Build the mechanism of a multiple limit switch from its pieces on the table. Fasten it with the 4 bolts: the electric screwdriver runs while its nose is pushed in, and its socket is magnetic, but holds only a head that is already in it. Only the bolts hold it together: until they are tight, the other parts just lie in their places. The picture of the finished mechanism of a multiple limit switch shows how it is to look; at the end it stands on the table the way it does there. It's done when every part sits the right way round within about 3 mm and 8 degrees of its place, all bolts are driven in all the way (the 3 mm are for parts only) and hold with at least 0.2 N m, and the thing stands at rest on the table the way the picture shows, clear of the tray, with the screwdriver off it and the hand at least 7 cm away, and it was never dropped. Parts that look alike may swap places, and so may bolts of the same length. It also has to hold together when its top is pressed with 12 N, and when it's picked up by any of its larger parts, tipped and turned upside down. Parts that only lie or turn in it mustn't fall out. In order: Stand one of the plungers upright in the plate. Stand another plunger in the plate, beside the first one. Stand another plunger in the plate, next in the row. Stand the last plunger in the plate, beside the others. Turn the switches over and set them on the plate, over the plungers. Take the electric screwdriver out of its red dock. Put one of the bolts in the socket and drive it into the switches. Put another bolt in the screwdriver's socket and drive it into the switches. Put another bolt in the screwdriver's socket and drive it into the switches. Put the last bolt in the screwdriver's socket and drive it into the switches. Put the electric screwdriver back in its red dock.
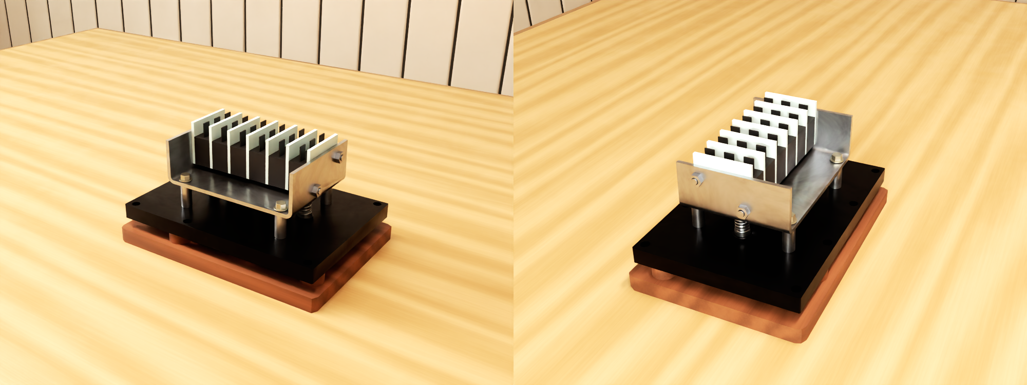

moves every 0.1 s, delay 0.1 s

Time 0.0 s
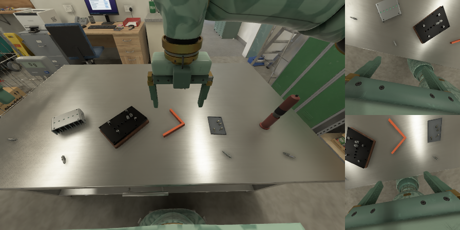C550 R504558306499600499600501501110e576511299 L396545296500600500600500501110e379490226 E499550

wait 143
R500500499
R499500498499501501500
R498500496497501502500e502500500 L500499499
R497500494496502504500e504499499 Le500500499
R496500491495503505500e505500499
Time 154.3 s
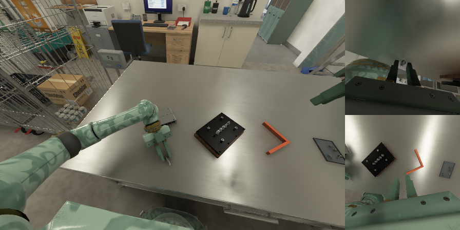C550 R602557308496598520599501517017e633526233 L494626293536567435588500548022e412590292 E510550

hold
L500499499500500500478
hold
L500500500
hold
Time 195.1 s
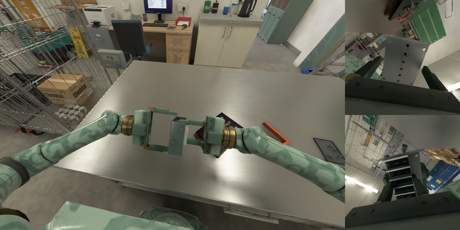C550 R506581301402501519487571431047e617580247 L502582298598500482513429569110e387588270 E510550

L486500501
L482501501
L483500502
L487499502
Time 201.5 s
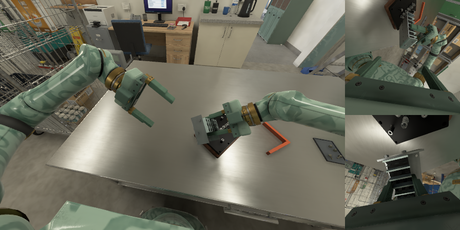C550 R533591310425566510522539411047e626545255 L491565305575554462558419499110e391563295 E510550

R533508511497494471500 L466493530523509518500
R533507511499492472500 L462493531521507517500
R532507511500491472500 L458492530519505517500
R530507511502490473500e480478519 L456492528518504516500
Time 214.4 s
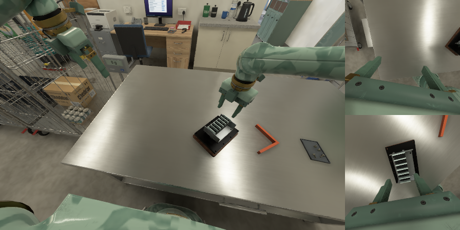C550 R559593332500600501560501420060e605524279 L432554346510598518586500449110e380533290 E510550

R500469500e494472494 L500469500e503465494
R500473500e494475495 L500473500e503469495
R500478500499500500500 L500477500e502473496
R500482500 L500482501e502479498
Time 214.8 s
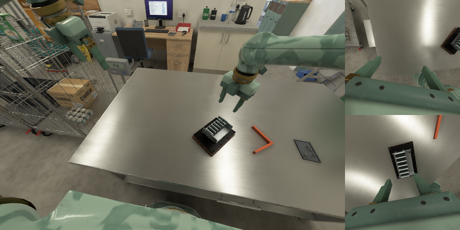C550 R559588335500600501561501420060e603518279 L433549349510598518586500450110e382525291 E510550

R500487500 L501487500
Re501502499 L500496499500500500500e500493500
hold
hold
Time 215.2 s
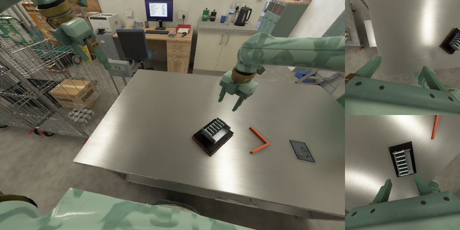C550 R560590338500600501561501420060e603521281 L433551352510598518586500449110e383526292 E510550

hold
hold
L500499499
hold
hold
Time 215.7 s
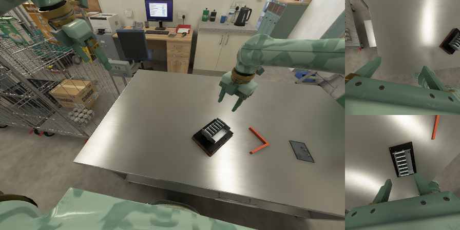C550 R560591338500600501561501420060e603522281 L433552352510598518586500449110e383525292 E510550

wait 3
R502499498500498500500 L502501499500501500460
R507499494501495500500 L507504500499504501500
R515498490501490499500 L514508500499508501500
R523498485502485498500 L522513499499512501500
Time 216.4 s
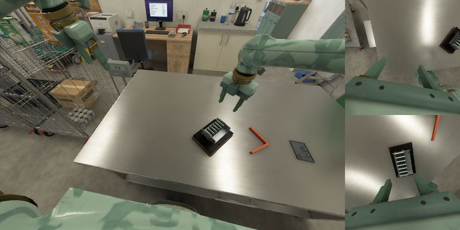C550 R561590337500600501563501423060e605522280 L435553352510598517585500447071e384525293 E510550

R529498480503480497500 L528518499498516501500
R534497476503476497500 L533521500498520502500
R537495473504473497500 L536523501498522502500
R538495472504472498500 L537524500498522502500
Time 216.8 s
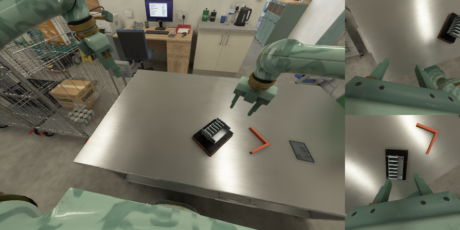C550 R573589329503600506583501445060e616523269 L446561352511599512570501428070e389528299 E510550

R538495471504472498500 L538524500498522503500
R538496472505472498500 L538525500499523503500
R536497474504474499500 L538525500499523503500
R532497477503478500500 L538525501499522503500
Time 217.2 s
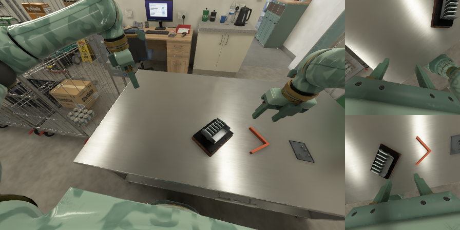C550 R591587315501599516600501490060e633531243 L465573352510599504536500407070e404535310 E510550

R525497482503482500500 L538525502500522503500
R517499487502487500500 L538526502500523503500
R510500492501492500500 L538526501500523503500
L538527501501522503500
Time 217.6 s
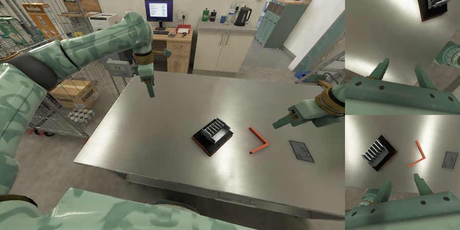C550 R601586308496598520599501515060e636534231 L482585353505600500502500400070e421542317 E510550

L535525501501521502500
L530521501501518502500
L523515502502514502500
L516510502502510501500
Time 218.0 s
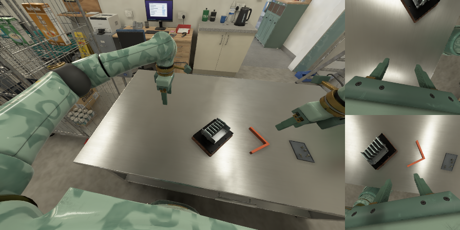C550 R602587307496598520599501516060e636534231 L496595353501600499475499403070e432547318 E510550

L509506500501506500500
L504502500
hold
hold
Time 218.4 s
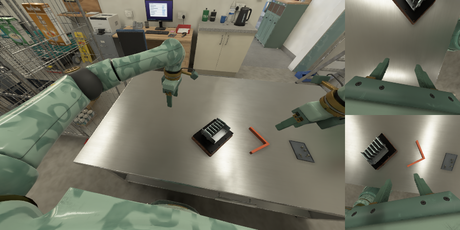C550 R602587307496598520599501516060e636534231 L501598354500600500465500406070e438550318 E510550

hold
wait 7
B500498499
B500492498
B501485496
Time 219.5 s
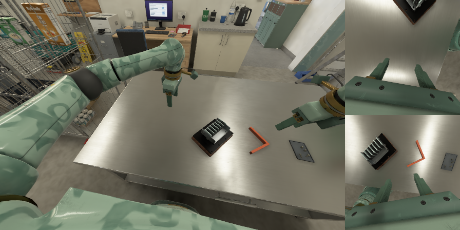C550 R602586307496598520599501516060e637534230 L501598354500600500465500406070e439550318 E510550

B501478495
B501472493
B501467491
B501462490
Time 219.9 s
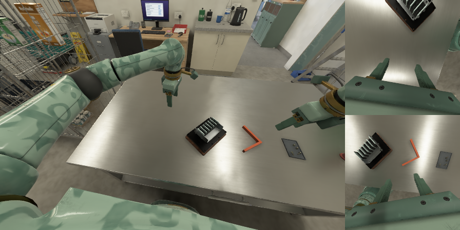C550 R602586307496598520599501516060e636534231 L501598354500600500465500406070e438550318 E510550

B501456489
B502452488
B502449487
B501447486
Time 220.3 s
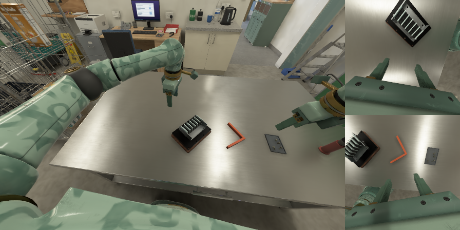C550 R602586307496598520599501516060e636534231 L501598354500600500465500406070e438550318 E510550

B501445486
B502444486
B502445486
B502445486
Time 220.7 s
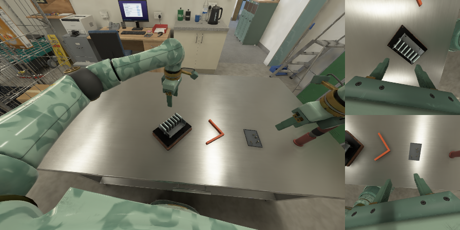C550 R602587307496598520599501516060e639534230 L501598354500600500465500406070e441550318 E510550

B502447486
B501450487
B501453488
B502457489
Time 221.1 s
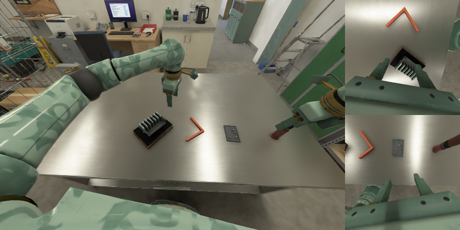C550 R602587307496598520599501516060e636534231 L501598354500600500465500406070e438550318 E510550

B501462491
B501468492
B501474493
B501480495
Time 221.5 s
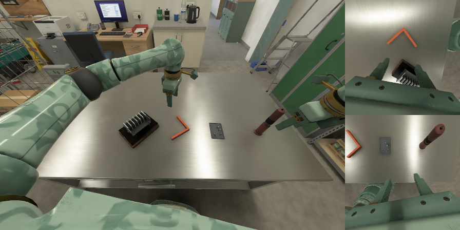C550 R602587307495598520599501516060e635534231 L501598354500600500465500406070e437550318 E510550

B501486496
B500493498
L498500499 B500495499
L498500499500500500500 B502491498
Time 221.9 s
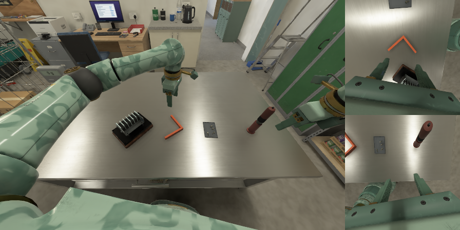C550 R601587307495598520599501516060e635534231 L501598354500600500465500406070e437550318 E510550

B504484496
L503500500 B505476494
B507468492
B509460490
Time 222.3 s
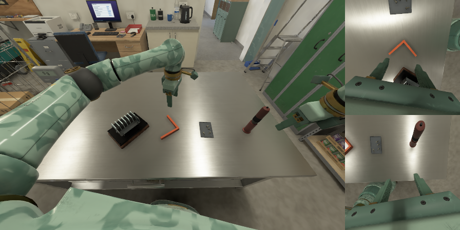C550 R602586307496598520599501516060e636534230 L501598354500600500465500406070e438550318 E510550

B510454488
B511449487
B512444486
B512441485
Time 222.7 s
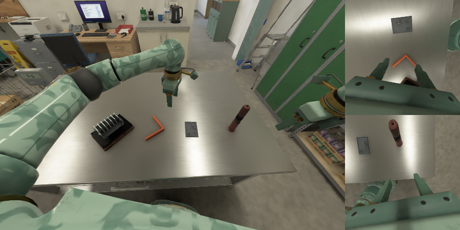C550 R602586307496598520599501516060e640534230 L501598354500600500465500406070e442550319 E510550

B513439485
B513439485
B513439485
B513441485
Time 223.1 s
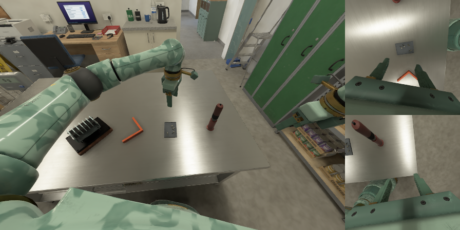C550 R602587307496598520599501516060e636534231 L501598354500600500465500406070e438550318 E510550

B512444486
B511448487
B510453488
B509459490
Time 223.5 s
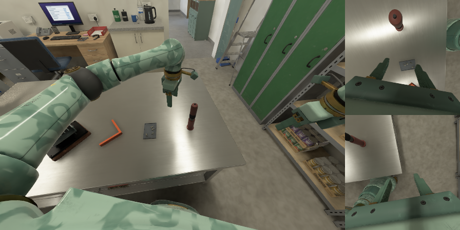C550 R602587307495598520599501516060e636534231 L501598354500600500465500406070e437550318 E510550

B507466491
B505474493
B504482496
B502490498
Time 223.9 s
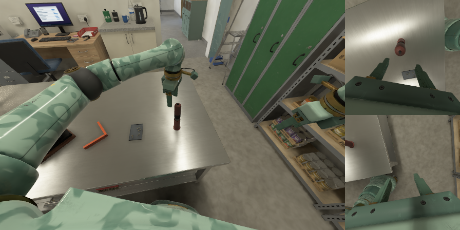C550 R601587307495598520599501516060e635534231 L500598354500600500465500406070e437550318 E510550

hold
hold
hold
hold
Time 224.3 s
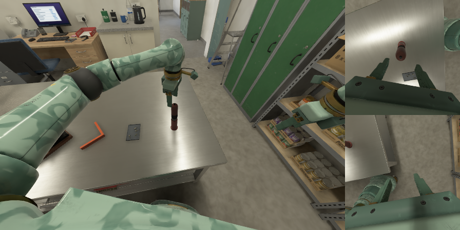C550 R602586307496598520599501516060e636534231 L501598354500600500465500406070e438550318 E510550

hold
hold
hold
hold
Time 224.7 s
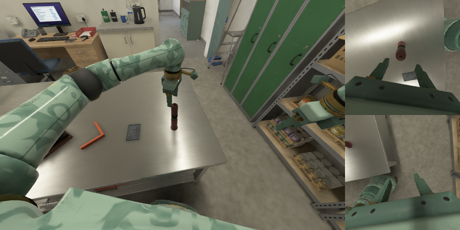C550 R602587307496598520599501516060e636534231 L501598354500600500465500406070e438550318 E510550

hold
hold
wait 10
L501502500500500500496
L505507501500501500500
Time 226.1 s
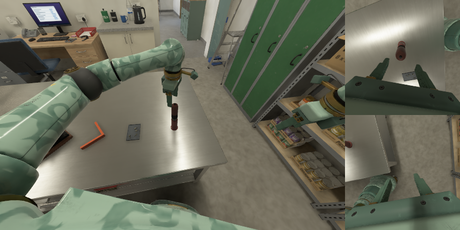C550 R602587307496598520599501516060e636534231 L501598354500600500465500406070e438550318 E510550

L507514502500502500494
L506522501
L503527501500501500496
L500530500
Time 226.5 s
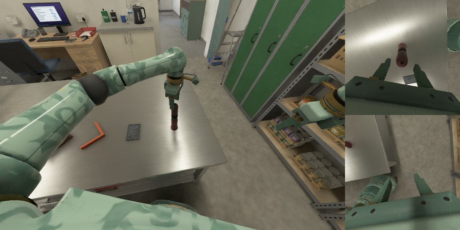C550 R602587307496598520599501516060e636534231 L503606355500600500463500407058e441554318 E510550

L499529499501500500496
L499528500
L500524500500500500496
L500517499
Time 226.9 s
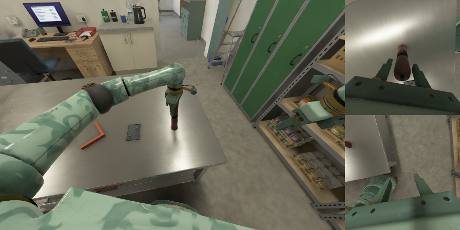C550 R602586307496598520599501516060e636534231 L503619355499600500463500407050e442561316 E510550

L499510499
hold
hold
L500499500501500499460
